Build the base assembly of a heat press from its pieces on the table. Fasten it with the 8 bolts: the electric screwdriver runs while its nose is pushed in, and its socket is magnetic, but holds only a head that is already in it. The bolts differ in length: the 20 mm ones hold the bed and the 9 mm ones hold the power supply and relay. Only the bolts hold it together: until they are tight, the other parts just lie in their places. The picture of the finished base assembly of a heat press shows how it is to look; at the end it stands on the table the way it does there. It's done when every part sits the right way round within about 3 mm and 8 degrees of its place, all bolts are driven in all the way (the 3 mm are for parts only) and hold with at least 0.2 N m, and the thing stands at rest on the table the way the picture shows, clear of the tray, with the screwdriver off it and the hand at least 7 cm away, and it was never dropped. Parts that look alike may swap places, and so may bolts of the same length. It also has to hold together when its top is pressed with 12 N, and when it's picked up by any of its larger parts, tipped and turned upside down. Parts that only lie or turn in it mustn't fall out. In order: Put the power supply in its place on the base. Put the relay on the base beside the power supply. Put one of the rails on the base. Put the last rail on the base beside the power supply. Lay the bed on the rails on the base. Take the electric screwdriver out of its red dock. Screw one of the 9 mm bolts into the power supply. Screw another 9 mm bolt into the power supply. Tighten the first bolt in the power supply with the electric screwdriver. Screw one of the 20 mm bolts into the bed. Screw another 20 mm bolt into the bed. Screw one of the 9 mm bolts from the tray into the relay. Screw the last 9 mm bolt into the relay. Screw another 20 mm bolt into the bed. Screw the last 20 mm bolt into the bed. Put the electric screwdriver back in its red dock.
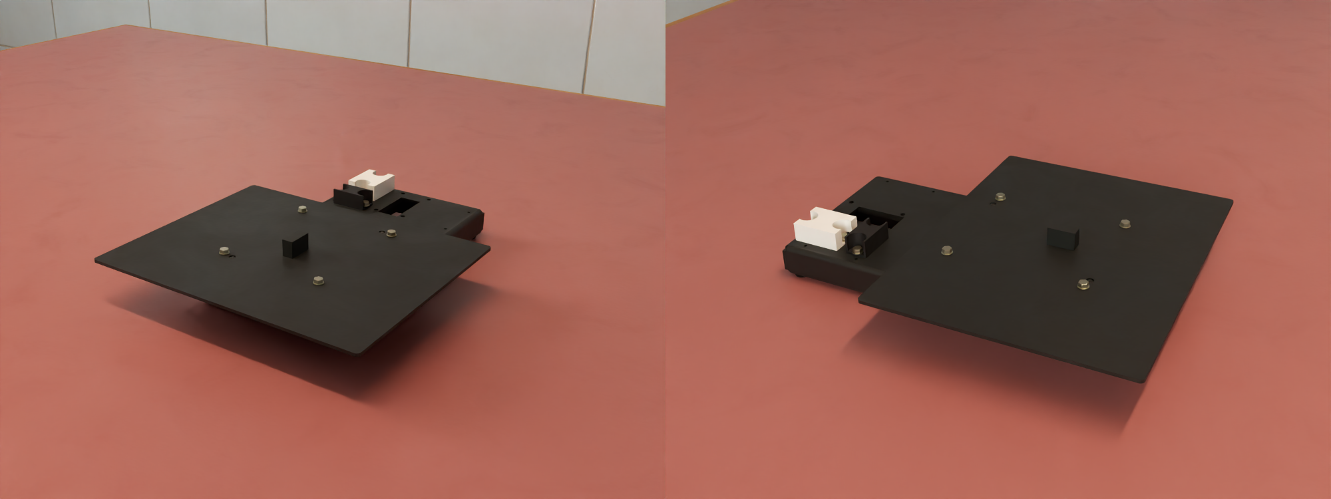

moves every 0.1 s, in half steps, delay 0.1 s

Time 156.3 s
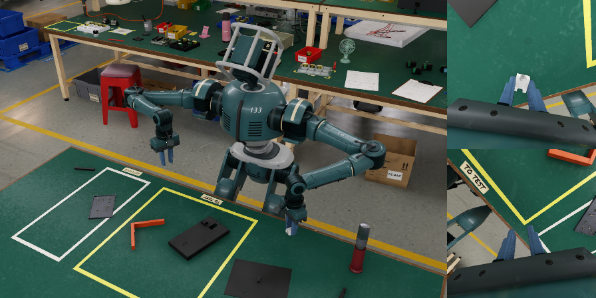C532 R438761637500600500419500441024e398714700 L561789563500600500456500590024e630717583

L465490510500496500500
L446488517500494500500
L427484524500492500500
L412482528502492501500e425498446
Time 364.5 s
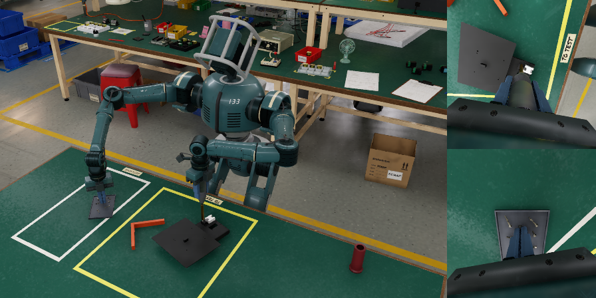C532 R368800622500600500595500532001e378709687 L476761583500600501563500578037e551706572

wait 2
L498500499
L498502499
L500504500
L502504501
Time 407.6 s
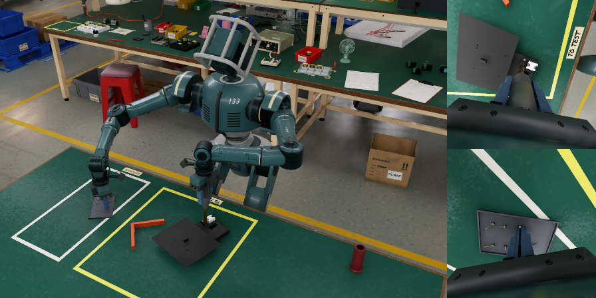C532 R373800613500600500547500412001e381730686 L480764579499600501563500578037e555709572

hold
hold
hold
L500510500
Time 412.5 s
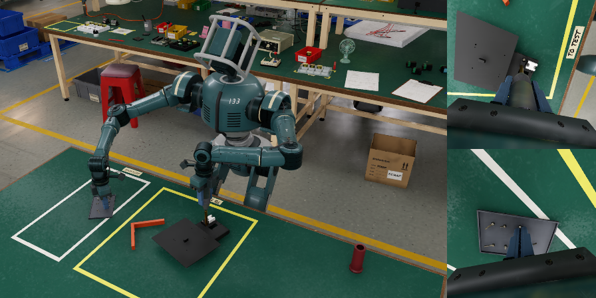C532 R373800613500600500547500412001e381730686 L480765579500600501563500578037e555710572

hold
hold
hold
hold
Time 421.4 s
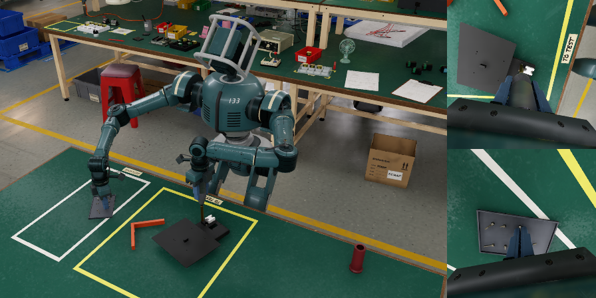C532 R373800613500600500547500412001e381730686 L476762583500600501563500578037e551712572

hold
L499500502
L497498501
L497498498
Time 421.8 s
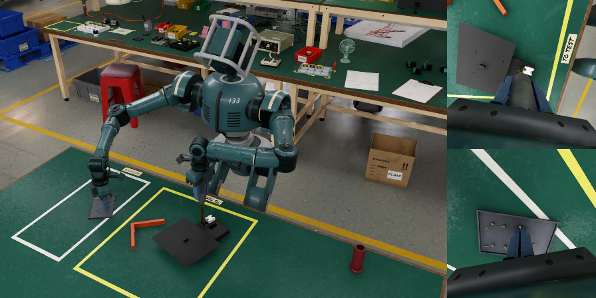C532 R373800613500600500547500412001e381730686 L476762583500600501563499578037e550712572

hold
L501498496
L502498497
hold
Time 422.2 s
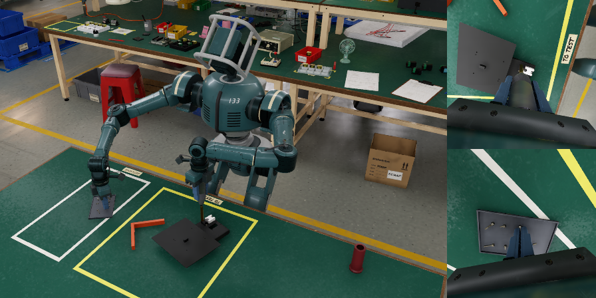C532 R373800613500600500547500412001e381730686 L476763583500600501563499577037e550712572

L503498499
L502498501
hold
L499498502
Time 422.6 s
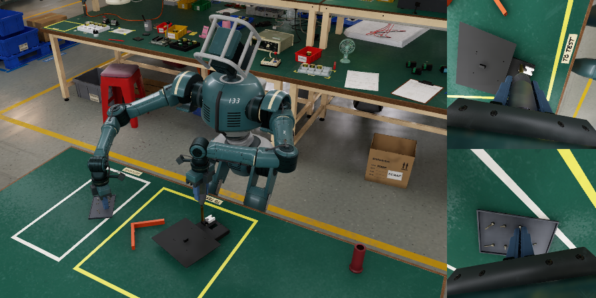C532 R373800613500600500547500412001e381730686 L476763583499600501563499578037e551712572

hold
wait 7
L500500500
hold
L500502500
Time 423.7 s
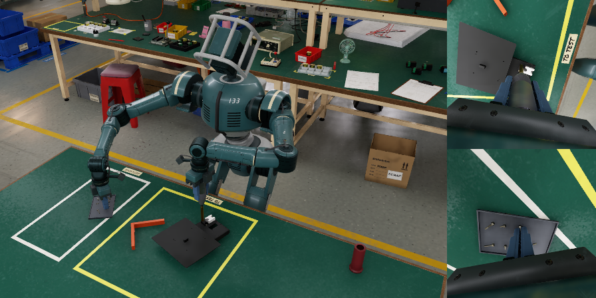C532 R373800613500600500547500412001e381730686 L476763583500600501563499578037e550712572

L500498500
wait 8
L500500500
L500504500
L500508500
L500510500
hold
L500508500
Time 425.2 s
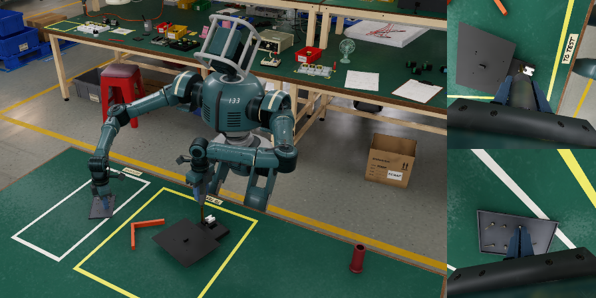C532 R373800613500600500547500412001e381730686 L476763583500600501563499578037e550713572

hold
L500508500
hold
hold
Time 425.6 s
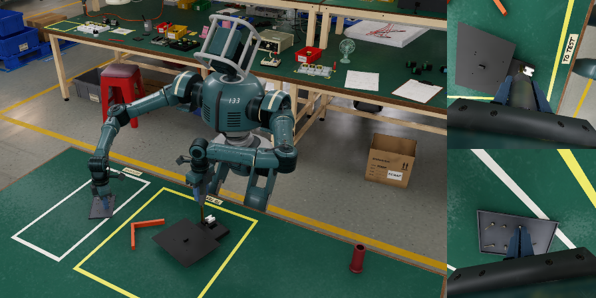C532 R373800613500600500547500412001e381730686 L476764583500600501563499578037e550713572

L500508500
hold
L501508498
hold
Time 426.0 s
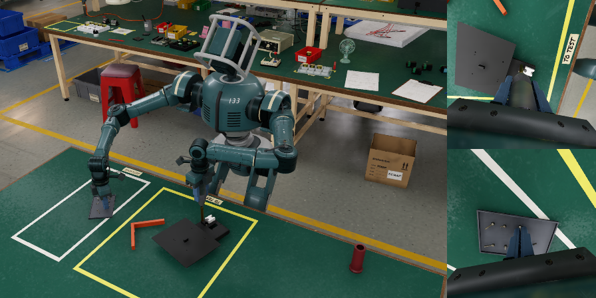C532 R373800613500600500547500412001e381730686 L476764583500600501563499578037e550713572

hold
L500508500
hold
hold
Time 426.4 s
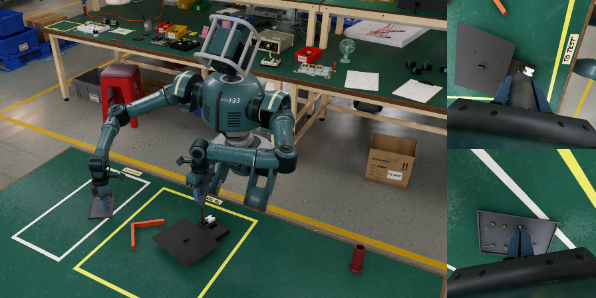C532 R373800613500600500547500412001e381730686 L476765583500600501563500578037e551713572

L500508500
hold
hold
L501508498
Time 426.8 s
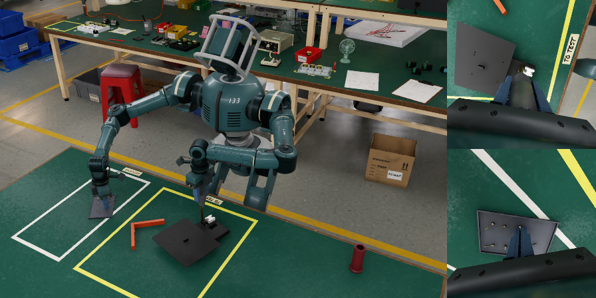C532 R373800613500600500547500412001e381730686 L476765583500600501563500578037e550713572

hold
L501510498
hold
L500508500
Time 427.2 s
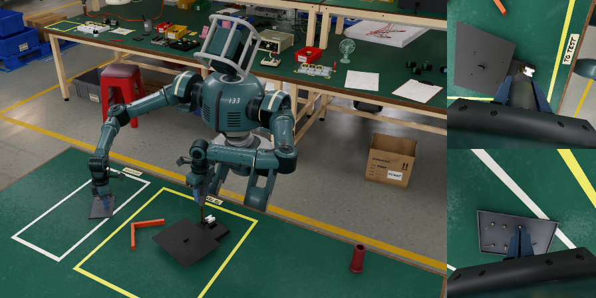C532 R373800613500600500547500412001e381730686 L476765583500600501563500578037e551714572

hold
hold
hold
L500510500
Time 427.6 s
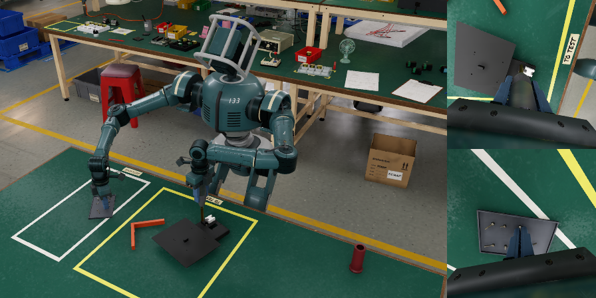C532 R373800613500600500547500412001e381730686 L476765583500600501563499578037e550714572

hold
hold
hold
hold
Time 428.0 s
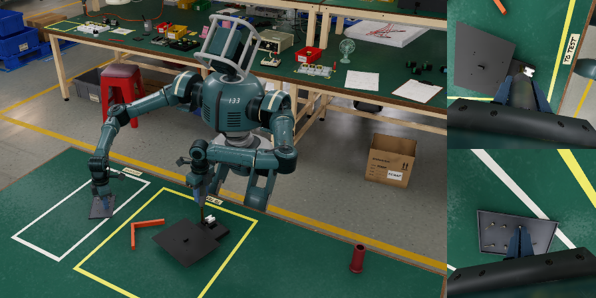C532 R373800613500600500547500412001e381730686 L476765583500600501563499578037e550714572

hold
hold
hold
Le499540504
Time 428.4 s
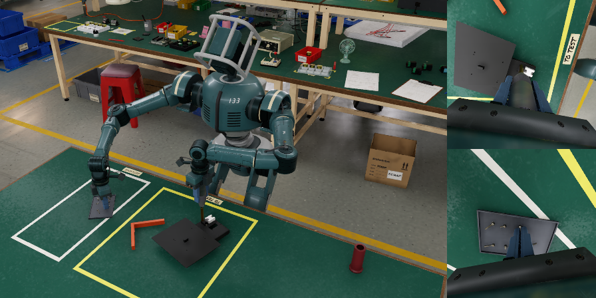C532 R373800613500600500547500412001e381730686 L476765583500600501563500578037e550714572

L501504498
L501502498
L501498498
L500498500
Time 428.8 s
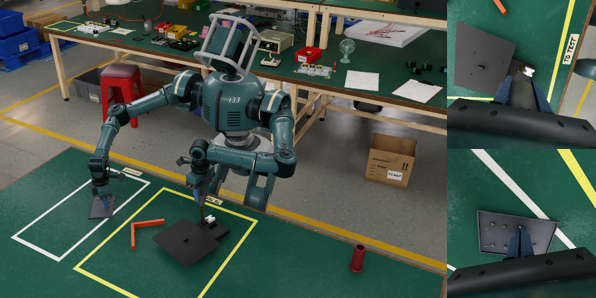C532 R373800613500600500547500412001e382729686 L476765583500600501563499578037e550718572

hold
L500500500
hold
hold
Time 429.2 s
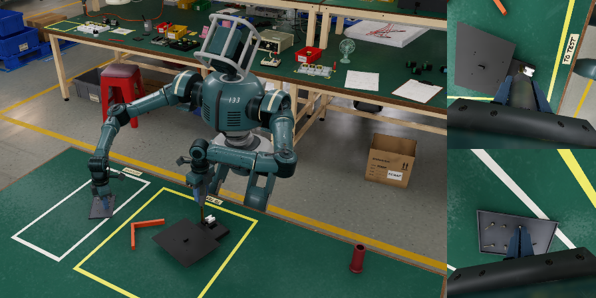C532 R373800613500600500547500412001e382729686 L476765583500600501563500578037e550718572

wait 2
L500504500
L500506500
L500508500
hold
L498508499
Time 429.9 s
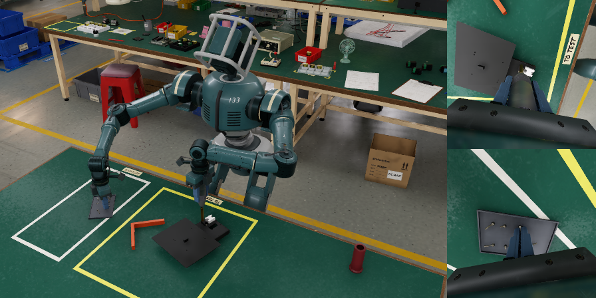C532 R373800613500600500547500412001e382729686 L476765583500600501563500578037e550718573

hold
L500508500
hold
hold
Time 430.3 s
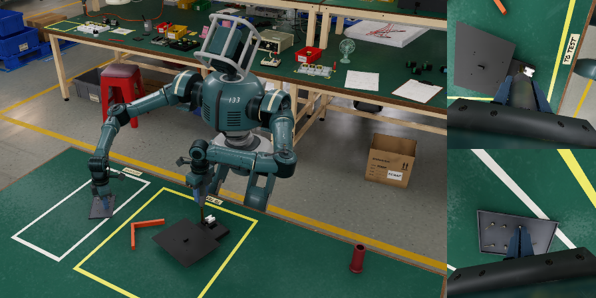C532 R373800613500600500547500412001e382729686 L476765583500600501563500578037e550718573

L501508498
hold
hold
L500508500
hold
